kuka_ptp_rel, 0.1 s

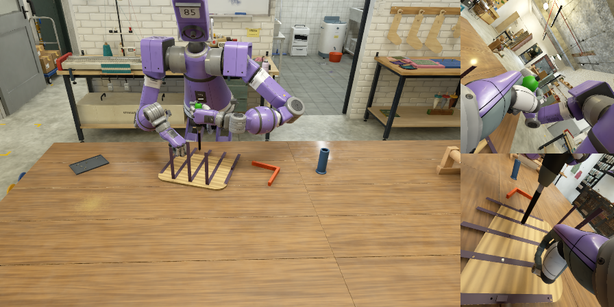R joints 32 18 -26 130 41 -92 -21, 339 -20 824, -6 2 -100, 39 92 0, 0, tips 18 40 106, 20 50 107, 7 45 64, -10 43 56. L joints 37 56 -36 130 141 -49 3, 246 22 1030, -74 -67 5, -67 74 -4, 0, tips 35 -64 103, 20 -38 67, 6 -37 67, -10 -35 60. Torso joints 415. Base. Camera 1486 408 1547, -85 -15 -50, -18 98 2

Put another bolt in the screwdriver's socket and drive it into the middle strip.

R: PTP_REL {A1 0.20, A2 -0.93, A3 -2.37, A4 -1.62, A5 -2.17, A6 1.41, A7 -1.02}
L: PTP_REL {A1 -1.30, A2 -0.08, A3 -0.96, A4 -1.48, A5 0.06, A6 -1.05, A7 -2.99}
